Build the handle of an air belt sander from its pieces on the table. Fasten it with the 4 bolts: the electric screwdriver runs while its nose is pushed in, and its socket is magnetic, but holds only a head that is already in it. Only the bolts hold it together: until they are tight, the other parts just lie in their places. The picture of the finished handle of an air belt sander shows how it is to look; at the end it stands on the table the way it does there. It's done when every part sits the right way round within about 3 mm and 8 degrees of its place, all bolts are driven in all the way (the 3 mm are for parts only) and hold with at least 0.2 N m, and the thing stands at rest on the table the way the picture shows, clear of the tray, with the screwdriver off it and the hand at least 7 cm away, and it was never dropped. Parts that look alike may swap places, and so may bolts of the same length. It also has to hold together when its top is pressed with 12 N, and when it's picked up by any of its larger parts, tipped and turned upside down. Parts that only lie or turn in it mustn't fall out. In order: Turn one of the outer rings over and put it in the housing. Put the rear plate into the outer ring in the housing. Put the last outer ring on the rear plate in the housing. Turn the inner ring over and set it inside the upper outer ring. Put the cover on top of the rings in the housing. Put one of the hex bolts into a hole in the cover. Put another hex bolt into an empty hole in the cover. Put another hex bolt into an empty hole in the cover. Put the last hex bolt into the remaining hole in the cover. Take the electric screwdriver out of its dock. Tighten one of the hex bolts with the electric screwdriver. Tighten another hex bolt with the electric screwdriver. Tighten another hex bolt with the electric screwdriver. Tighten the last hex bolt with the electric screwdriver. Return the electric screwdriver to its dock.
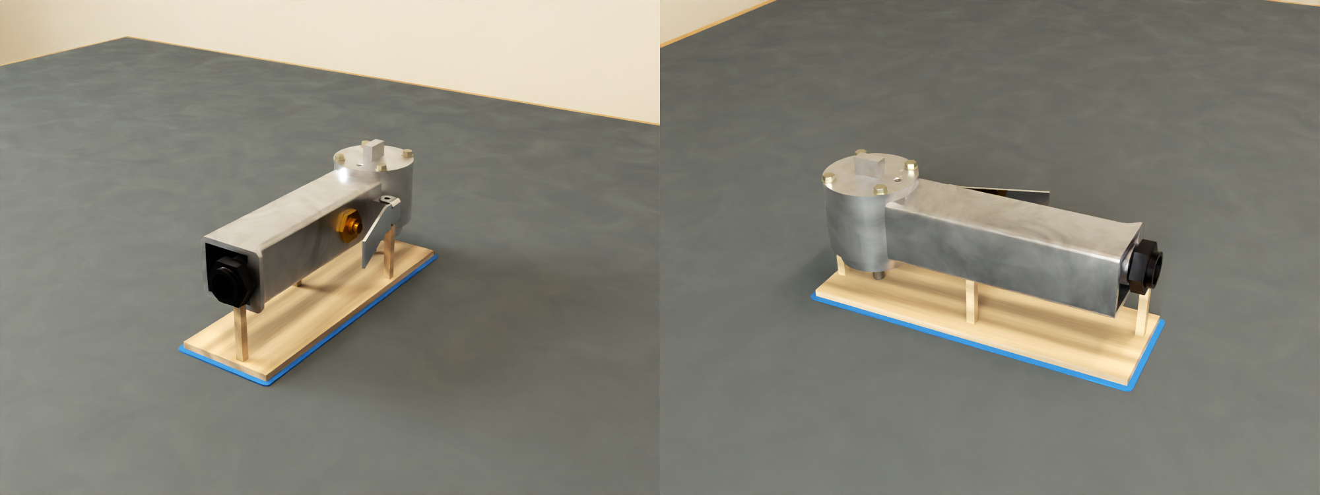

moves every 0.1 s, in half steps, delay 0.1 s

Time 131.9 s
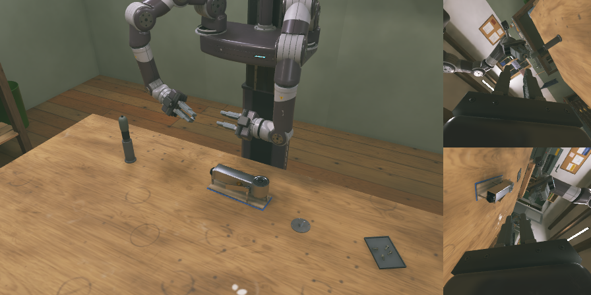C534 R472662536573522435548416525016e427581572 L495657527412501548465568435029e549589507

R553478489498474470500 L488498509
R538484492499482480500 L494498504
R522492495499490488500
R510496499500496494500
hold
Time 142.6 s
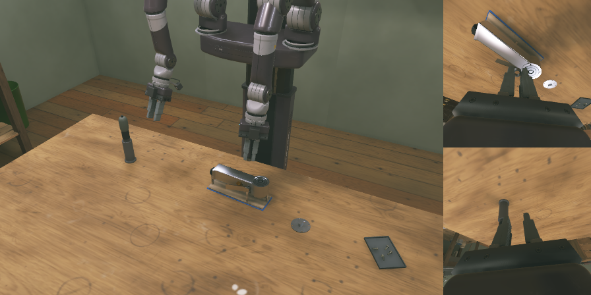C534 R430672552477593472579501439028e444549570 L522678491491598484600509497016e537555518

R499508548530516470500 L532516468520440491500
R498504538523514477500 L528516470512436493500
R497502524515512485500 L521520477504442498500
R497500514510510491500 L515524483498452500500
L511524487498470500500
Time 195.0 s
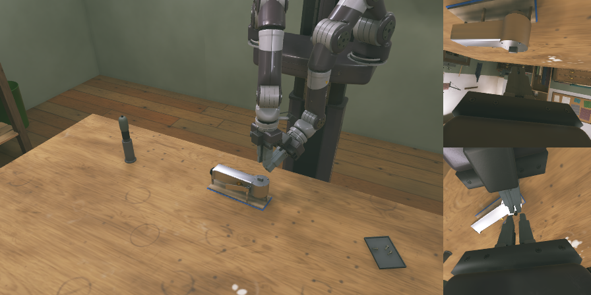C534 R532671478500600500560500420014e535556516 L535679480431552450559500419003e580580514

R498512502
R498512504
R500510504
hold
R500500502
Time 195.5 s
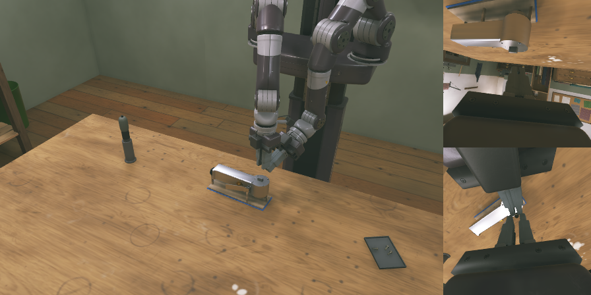C534 R532674478501600500560500420014e534558516 L535679480431552450559500419003e580580514

R500500502500500500486
hold
hold
hold
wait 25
L500498502500500500514
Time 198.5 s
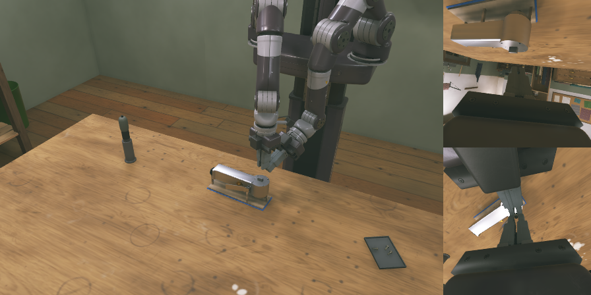C534 R532675478501600500559500420009e534559516 L535679480431552450559500419003e580580514

L500498502500500500509
hold
hold
hold
R500496502 L502496502
R500492502 L506494504
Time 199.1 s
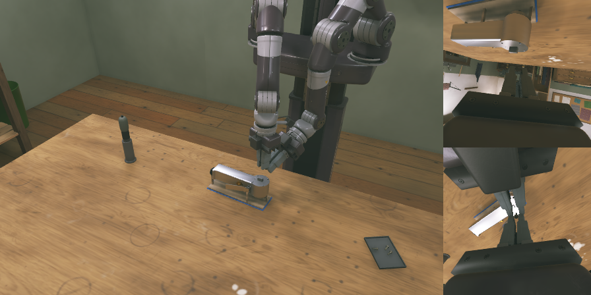C534 R532675478501600500560500420009e534559516 L535679480431553450559500419012e580580514

R500488502 L513490509e496492496
R500484502 L517486515
R500486500498500500500 L523486513504498498500
R500492498498500502500 L530488508510492495500
R500496498 L526490505510492497500e493478486
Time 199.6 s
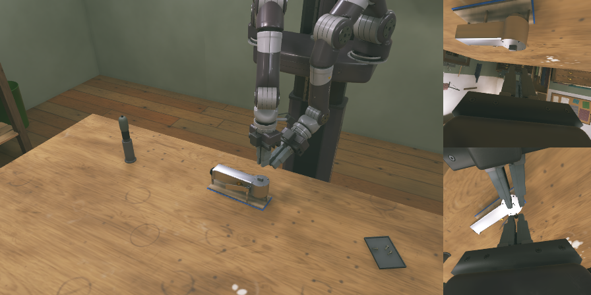C534 R531672478501600500560499420009e534556516 L539676482433555450560501420012e580577513

Le475492475
Re500506504 Le464502472
Le465506474
Le467504474
Le467506476
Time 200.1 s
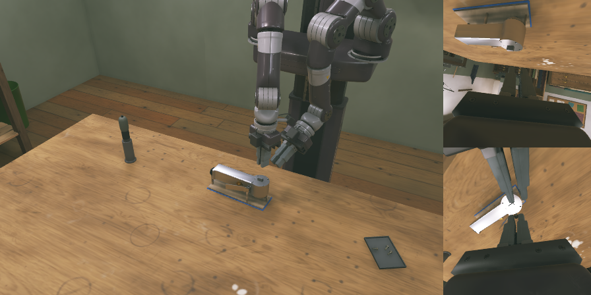C534 R531672477500600500560500420009e534557516 L541675482435557450562503422012e574574508

Le469510476
Re500506504 Le471510478
Le473510479
Le475508481
R500496500 Le477508481
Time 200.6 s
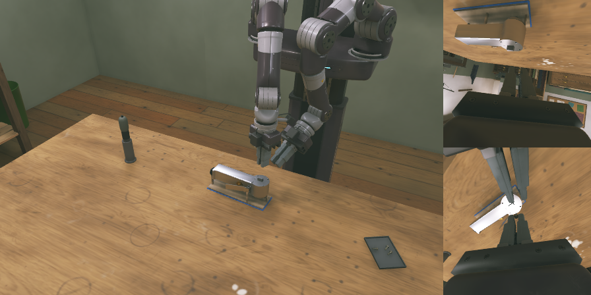C534 R531672477500600499560500420008e534557516 L542675483435557450562503422012e566576501

Le479510483
Le481510485
hold
L500498502498500500515e487506491
R500508500498500502500 L514498495508492496500
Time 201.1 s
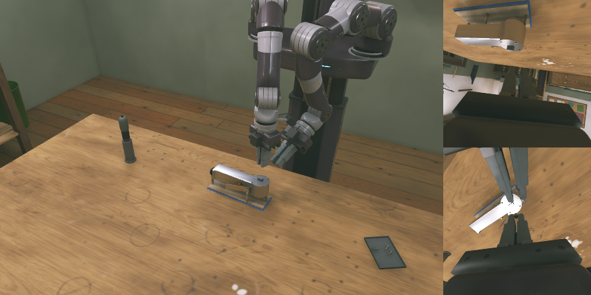C534 R531672477500600500560500420008e534556516 L541675483435557450562503422013e561578497

R500526494498500504500 L535500484524482491500
R499542488496500504500 L547502471533472488500
R497552486494500504500 L552506465541464484500
R497548490496498504500 L556506463545458482500
R500536496 L556504463543456482500
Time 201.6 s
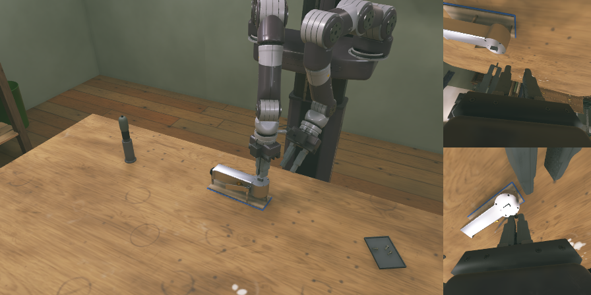C534 R531682475497600498560500420008e535565514 L552677476453576455580515441027e566568490

R500524498498500502500 L558502463543454482500e553442477
R498516502 L556498463543454482500
R502506502 L556498467545452482500
R502498502 L552498467543452482500
L543500476533460484500
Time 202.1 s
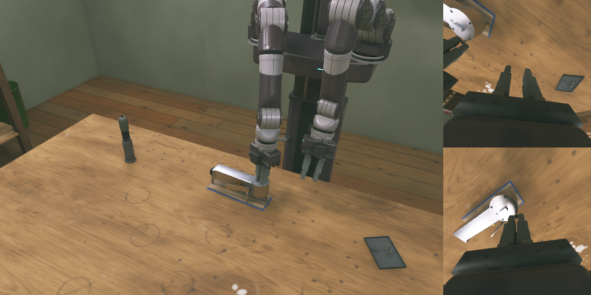C534 R531687474495600497560500420008e535571513 L568678465483596478598515488027e579554483

L527500485519474489500
L516500491510482495500
L514500491508484496500
L519498487506484494500
L515498489508486496500e518508503
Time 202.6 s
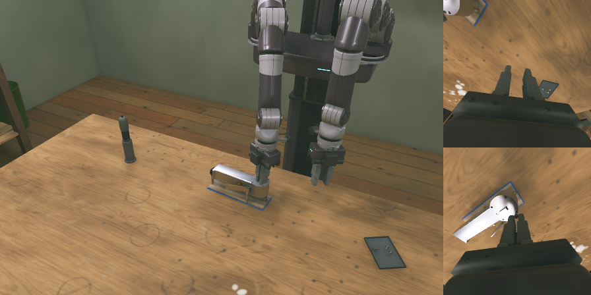C534 R531687474495600497560500420008e535571513 L575679461494599491599507513027e585553479

Re500498494 L512500493508486500500
L516502491510480499500e522510495
L531508476510458501500
L548516463510436503500
L556520453506424506500
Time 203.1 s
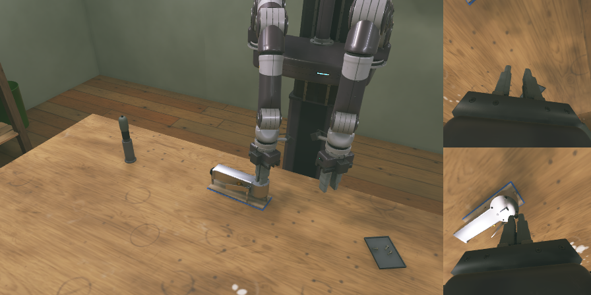C534 R531687474495600497560500420008e535571513 L581681456496600498591504541027e591556477

L557526449502420508500
L555528451498418508500
L556528455498420508500
L556528455501420510500
L554528453501420510500
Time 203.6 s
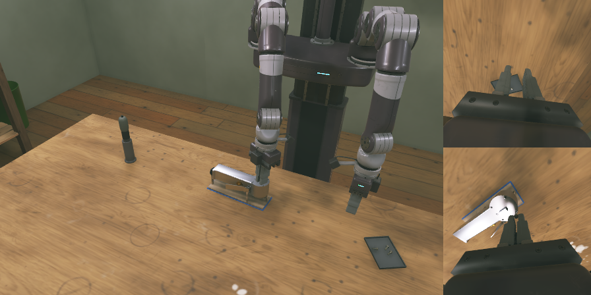C534 R531687474495600497560500420008e535571513 L597688441490599496536508593027e606565469

L553528451499422510500
L553528449501422510500
L555526449501422512500
L554526453501428512500
L544528460501438510500
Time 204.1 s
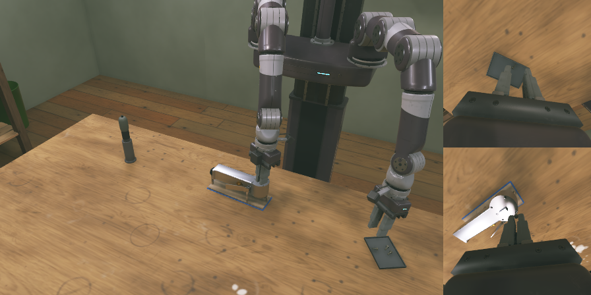C534 R531687474495600497560500420008e535571513 L613697427484598488461505592027e620577465

L534532468500450508500
L523532479500466506500
L513530487498482502500
L506522496498494500500
L502512502
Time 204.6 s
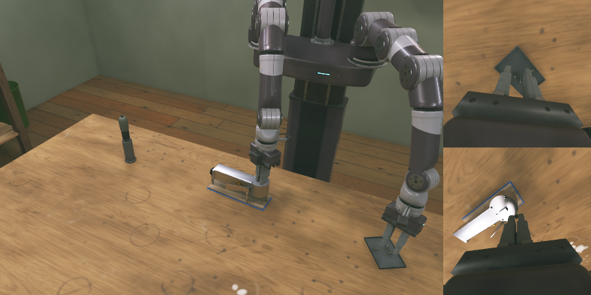C534 R531687474495600497560500420008e535571513 L620706420483597484432500573027e627589465

L500504502498500500500
hold
hold
hold
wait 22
R500502504
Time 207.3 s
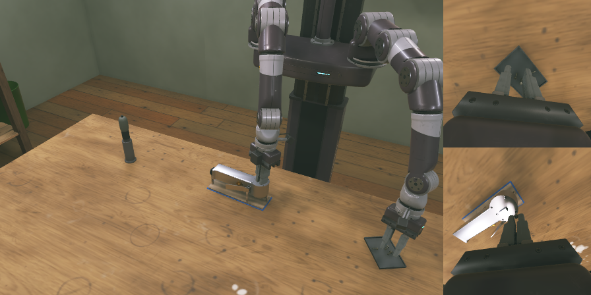C534 R531687474495600497560500420008e535571513 L620707420483597483432500573027e628591465

R500506504
R500506504
R498504502
R496504500
R498502502
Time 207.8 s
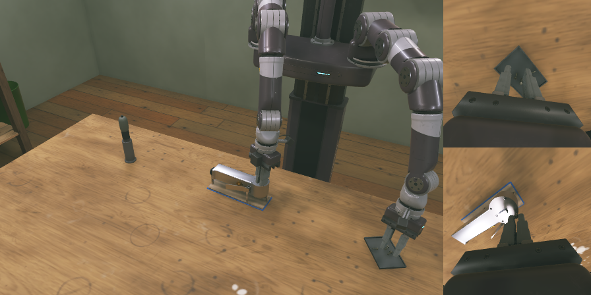C534 R531689474495600497560500420008e535572513 L620707420483597483432500573027e628591465

R500502504
R498500504
hold
R498500500
hold
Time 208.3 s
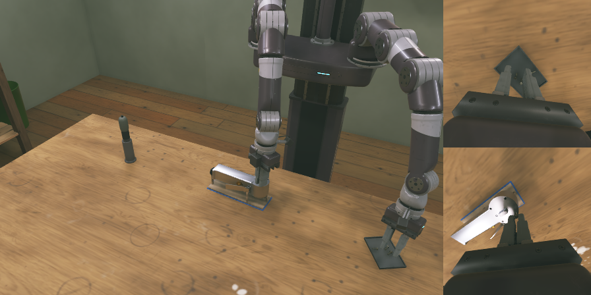C534 R530690474495600497560500420008e535573513 L620707420483597483432500573027e628591465

R500498502
hold
R502498504
hold
R498498504
R496498502
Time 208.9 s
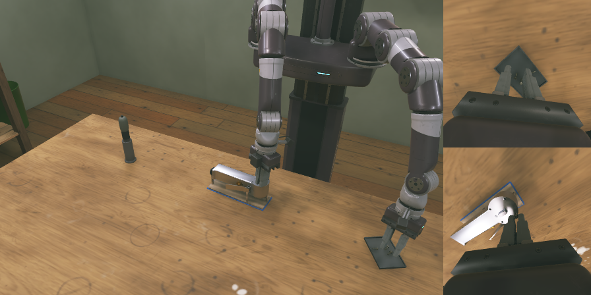C534 R531690474495600497560500420008e535573513 L620707420483597483432500573027e628591465

R496500500
hold
R500498500
R502498502
R502500504
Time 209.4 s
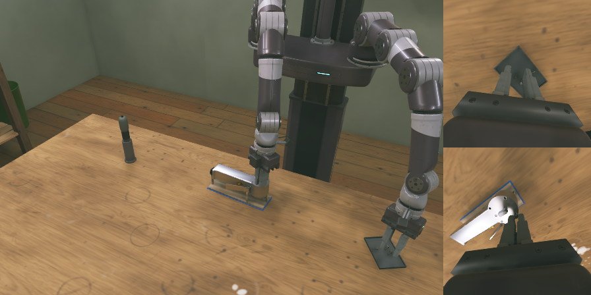C534 R530690474495600497560500420008e535574513 L620707420483597483432501573027e628591465

R500500504
R500502504
R498504502
R498502502
R500502504
